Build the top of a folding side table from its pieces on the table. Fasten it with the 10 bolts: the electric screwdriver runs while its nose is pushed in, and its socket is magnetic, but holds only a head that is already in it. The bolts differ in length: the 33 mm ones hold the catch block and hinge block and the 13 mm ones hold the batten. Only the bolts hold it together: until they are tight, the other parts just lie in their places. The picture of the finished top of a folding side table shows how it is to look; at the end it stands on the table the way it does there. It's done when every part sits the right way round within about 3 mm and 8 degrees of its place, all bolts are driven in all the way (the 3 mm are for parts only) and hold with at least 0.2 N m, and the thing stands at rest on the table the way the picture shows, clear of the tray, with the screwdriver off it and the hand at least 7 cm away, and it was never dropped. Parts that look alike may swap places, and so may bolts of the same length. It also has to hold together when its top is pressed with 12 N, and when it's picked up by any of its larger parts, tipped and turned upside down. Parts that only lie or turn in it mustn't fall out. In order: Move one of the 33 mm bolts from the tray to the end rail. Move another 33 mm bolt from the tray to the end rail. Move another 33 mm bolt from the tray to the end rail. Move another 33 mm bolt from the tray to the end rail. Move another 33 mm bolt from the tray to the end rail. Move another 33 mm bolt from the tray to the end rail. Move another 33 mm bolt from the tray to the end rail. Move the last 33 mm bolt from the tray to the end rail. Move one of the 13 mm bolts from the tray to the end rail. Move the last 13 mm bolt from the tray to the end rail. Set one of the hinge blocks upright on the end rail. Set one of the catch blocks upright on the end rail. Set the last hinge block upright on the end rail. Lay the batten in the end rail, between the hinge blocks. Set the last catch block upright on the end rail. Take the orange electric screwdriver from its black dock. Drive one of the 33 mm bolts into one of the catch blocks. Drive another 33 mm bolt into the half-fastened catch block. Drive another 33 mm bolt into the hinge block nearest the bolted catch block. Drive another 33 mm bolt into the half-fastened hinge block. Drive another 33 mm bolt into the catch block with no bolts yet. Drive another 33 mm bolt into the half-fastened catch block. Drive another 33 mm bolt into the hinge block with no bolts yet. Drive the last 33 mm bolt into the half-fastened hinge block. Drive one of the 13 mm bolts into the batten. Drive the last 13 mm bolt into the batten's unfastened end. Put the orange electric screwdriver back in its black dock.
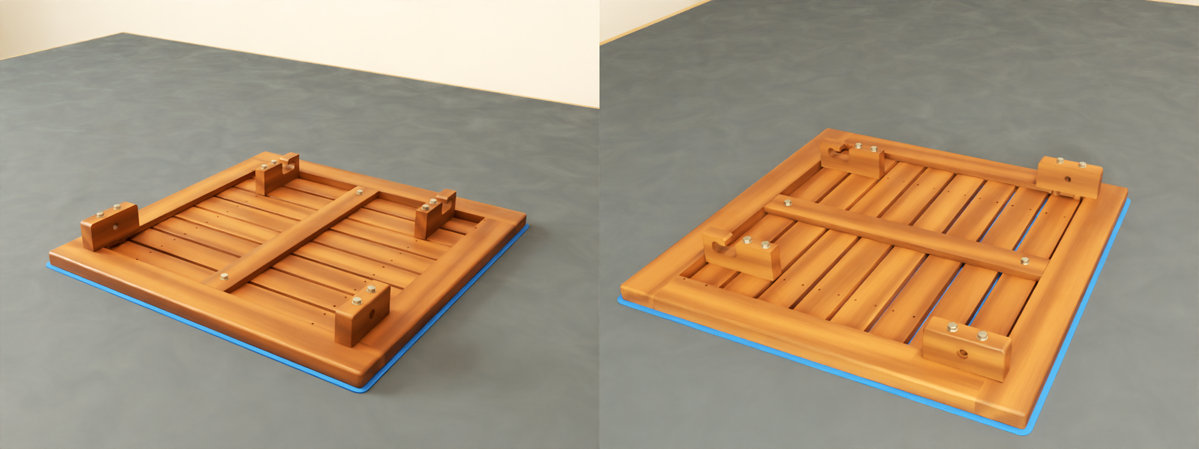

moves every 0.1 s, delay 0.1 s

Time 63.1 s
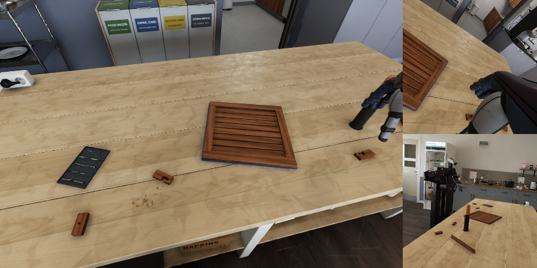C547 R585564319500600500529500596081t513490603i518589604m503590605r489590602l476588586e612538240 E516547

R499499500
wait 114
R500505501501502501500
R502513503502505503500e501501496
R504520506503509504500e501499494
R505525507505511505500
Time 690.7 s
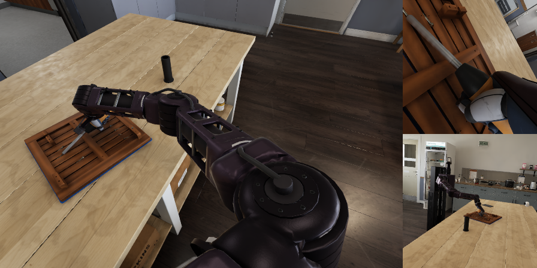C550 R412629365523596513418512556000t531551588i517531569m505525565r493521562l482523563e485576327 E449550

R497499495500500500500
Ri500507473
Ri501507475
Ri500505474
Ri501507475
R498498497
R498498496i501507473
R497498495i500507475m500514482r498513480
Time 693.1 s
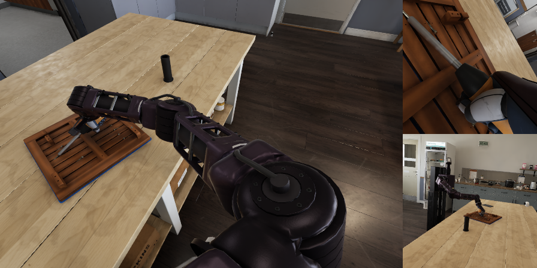C550 R411628363523597512418512556000t531550588i517531569m504525565r493521562l482523563e484579325 E449550

Ri500507475
hold
Ri501507473
Ri501507475
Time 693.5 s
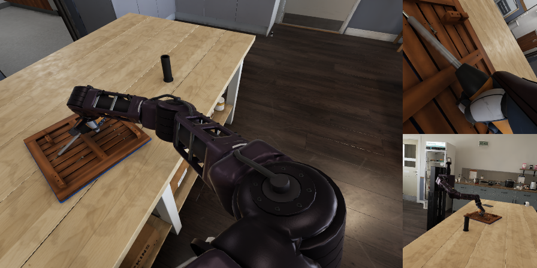C550 R411628363523597512418512556000t531550588i517531569m505525565r493521562l482523563e484579325 E449550

Ri500505474
Ri500507475
Rr498514481
Ri501507473
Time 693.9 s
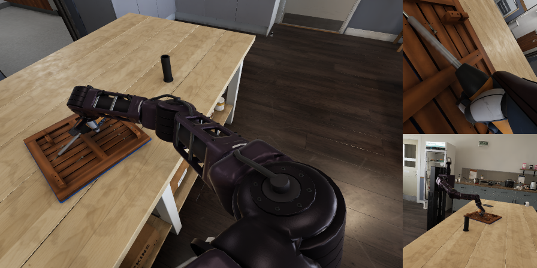C550 R411628363523597512418512556000t531550588i517531569m505525565r493521562l482523563e484579325 E449550

R499498497t498512492i501507475
R501497499i500505474
R503496501i500507475
R504495503
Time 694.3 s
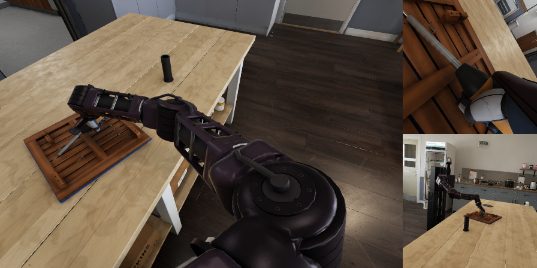C550 R411628364523597513418512556000t531551587i517531569m505525565r493521562l482523563e484579325 E449550

R505491504i500507473
R505486503502499500500i501507475
R503480502505498500500i500505474
R502473501507498500500i501507475
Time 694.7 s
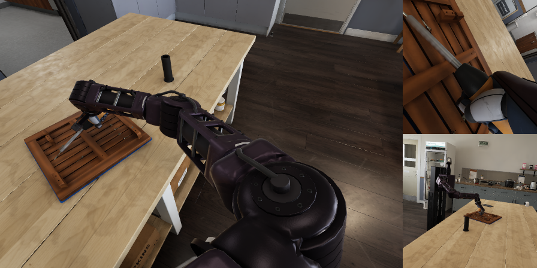C550 R413624366523596515417511555000t531551587i517531569m505525565r493521562l482523563e487578327 E449550

R502466501510497500500
R504461501513495500500i500507473
R508462501515493500500i500507475
R512468502516492499500i500505474
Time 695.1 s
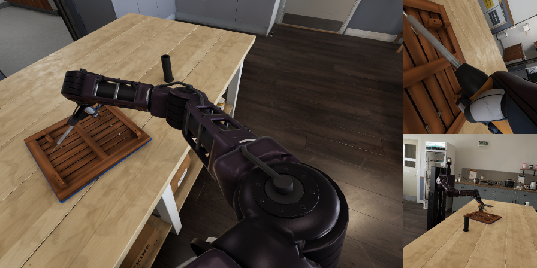C550 R415610367522592532414502551000t531551587i517531569m505525565r493521562l482523563e491574330 E449550

R514474503515492499500i500507475
R515477503515491499500
R516478503515491499500i500507473
R517479503515491498500i501507475e525491508
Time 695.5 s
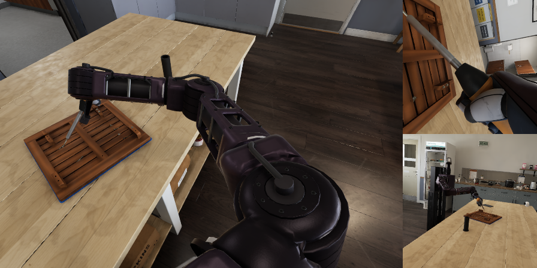C550 R421598370516580558407492537000t531551587i516531569m505525565r493521562l482523563e502571335 E449550

R516479503515491498500i500505474
R516478503515491499500i501507475
R515481501515490498500
R514483500515490498500i500507473
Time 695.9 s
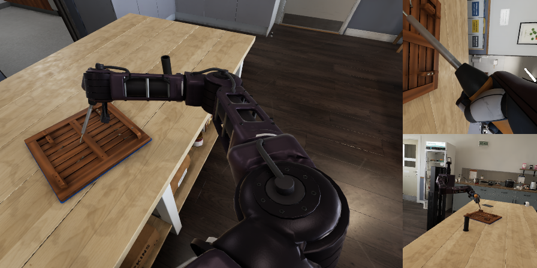C550 R427590372510566574404488524000t531551587i517531569m505525565r493521562l482523563e510569337 E449550

R513485499514489497500i500507475
R512487498513488496500i500505474
R510488497512488496500i500507475
R509490496511488496500
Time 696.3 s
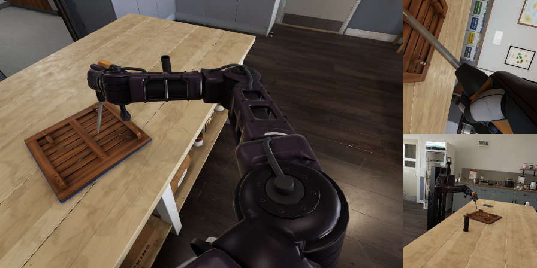C550 R432584373499548587401490504000t531551587i517531569m505525565r493521562l482523563e521567338 E449550

R509491495511488495500i501507473
R509491495511487495500i501507475
R508491495511487495500i500505474
R508491495511487495500i500507475
